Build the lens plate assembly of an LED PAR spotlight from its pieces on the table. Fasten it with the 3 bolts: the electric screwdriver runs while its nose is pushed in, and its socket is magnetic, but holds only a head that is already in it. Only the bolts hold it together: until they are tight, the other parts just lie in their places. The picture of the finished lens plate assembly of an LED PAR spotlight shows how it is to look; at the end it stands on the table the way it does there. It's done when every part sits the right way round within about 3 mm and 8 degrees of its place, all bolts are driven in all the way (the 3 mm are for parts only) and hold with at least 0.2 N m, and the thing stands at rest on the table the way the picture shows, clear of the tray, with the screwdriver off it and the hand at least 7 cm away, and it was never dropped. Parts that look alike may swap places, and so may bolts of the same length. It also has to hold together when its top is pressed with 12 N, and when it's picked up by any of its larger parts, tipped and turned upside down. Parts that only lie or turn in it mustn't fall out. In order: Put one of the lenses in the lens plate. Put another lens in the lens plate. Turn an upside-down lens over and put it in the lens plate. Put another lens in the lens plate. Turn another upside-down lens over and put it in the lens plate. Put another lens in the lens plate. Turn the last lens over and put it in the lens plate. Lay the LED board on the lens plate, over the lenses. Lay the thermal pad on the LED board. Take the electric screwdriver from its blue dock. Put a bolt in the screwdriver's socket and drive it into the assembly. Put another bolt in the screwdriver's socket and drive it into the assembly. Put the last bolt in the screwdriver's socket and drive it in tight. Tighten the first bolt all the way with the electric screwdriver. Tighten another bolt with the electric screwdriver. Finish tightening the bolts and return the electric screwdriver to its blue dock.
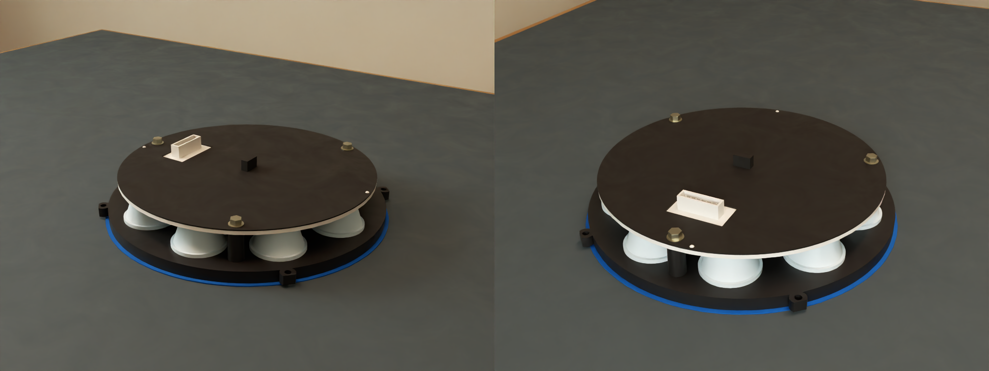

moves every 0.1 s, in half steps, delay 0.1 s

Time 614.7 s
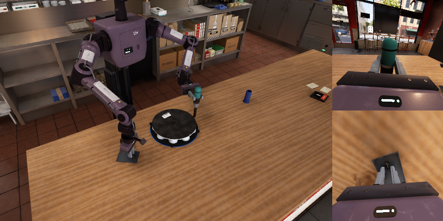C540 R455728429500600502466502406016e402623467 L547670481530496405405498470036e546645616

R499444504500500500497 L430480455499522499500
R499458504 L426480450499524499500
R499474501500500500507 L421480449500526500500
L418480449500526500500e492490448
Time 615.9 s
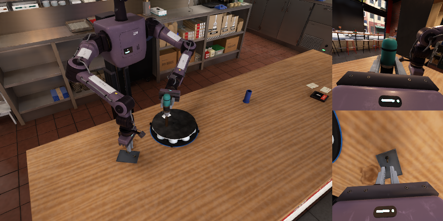C540 R455716429500600502466502406013e398617467 L502661451482496402402499518036e539643588

hold
hold
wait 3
L501496504
hold
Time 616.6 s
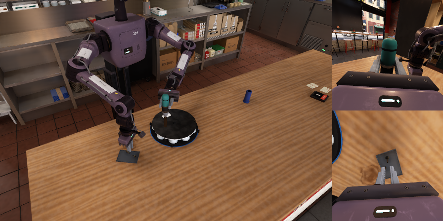C540 R455716429500600502466502406013e398617467 L501661450481496402402499519036e539643588

hold
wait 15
R500508503
R501524504
R503540506500502500500
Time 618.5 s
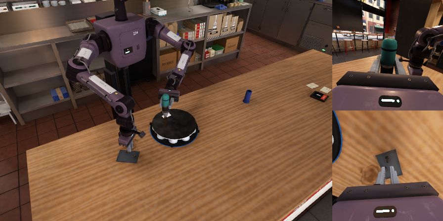C540 R455717429500600502466502406013e398618467 L501661451481496402402499519036e539643588

R504548504
R503544503
R501534504500500500500
R500522503
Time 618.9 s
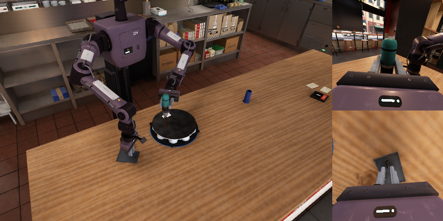C540 R456727429500600503465502406013e402623467 L501661450481496402402499519036e539643588

R500514503
R499506504
hold
hold
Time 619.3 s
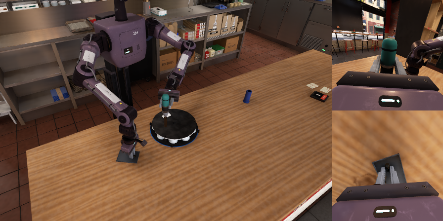C540 R456731429500600503465502406013e403625467 L501661451481496402402499519036e539643588

R499498501500500500487
hold
hold
hold
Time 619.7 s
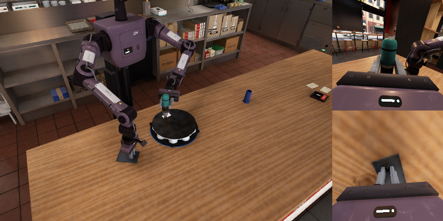C540 R456731429500600503465502406008e403625467 L501661451481496402402499519036e539643588

R500498506
hold
hold
hold
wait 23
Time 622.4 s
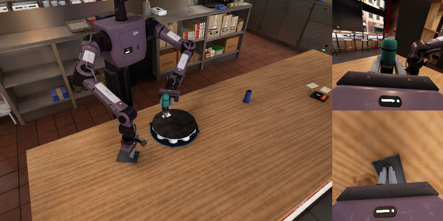C540 R456731429500600503465503406005e403625467 L501661451481496402402499519036e539643588

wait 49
R499488504
R499472504 L499494504
R507460507498500493500
R519454515495498482500e462476496
R529462522492498473500
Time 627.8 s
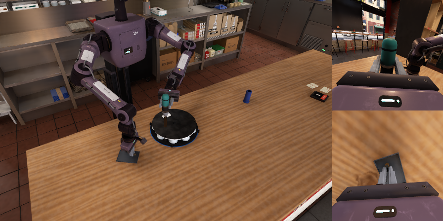C540 R457726429502600502465503406005e400623467 L501660451481496402402499519036e539642588

R534476525491498469500 L499496504
R534490525491496466500
R539488523491496466500 L501498501
R537488525491496466500 L501500501
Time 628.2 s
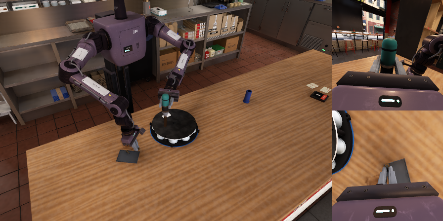C540 R464721434524597496468504405005e386621467 L501660451481496402402499519036e538641588

R536488526491496463500 L499502504
R534488528491496463500
R534486528491498466500 L499500504
R536486526491498466500 L500502503
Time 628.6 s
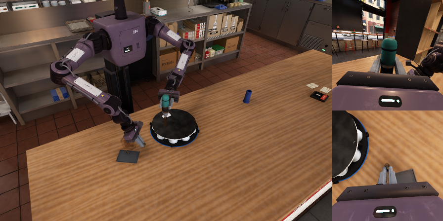C540 R472719439548587491472505404005e375623470 L501661451481496402402499519036e538642588

R536486526489496465500 L500502503
R536486526489496465500 L501502504
R533484526491496466500 L501502504
R533484526491496466500
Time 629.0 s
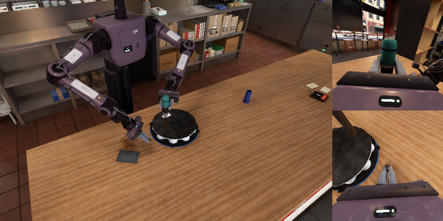C540 R480716444569571486476505403005e370626472 L501662451481496402402499519036e538642588

R534484528491496463500 L499500504
R534484528491496463500 L499500504
R533484526491498466500 L500500503
R533482526491498466500e524534495 L500500503
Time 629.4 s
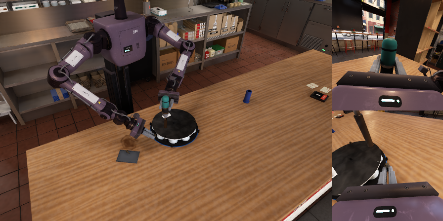C540 R487713449585550485480504402005e369631473 L501663451481496402402499519036e537643588

R533482526489496465500
R536486523489496468500
R543490519492498470500 L500494503
R541498512494500480500 L499500504
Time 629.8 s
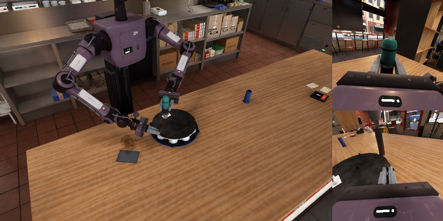C540 R495710454595526484483502401005e375639473 L501664451482496402402499519036e538644588

R534504505497500492500
R521504501
hold
hold
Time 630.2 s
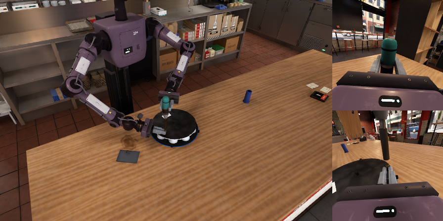C540 R503711455597516484484501401005e382646474 L501664451481496402402499519036e538644588

R500496503
hold
hold
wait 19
R500492503
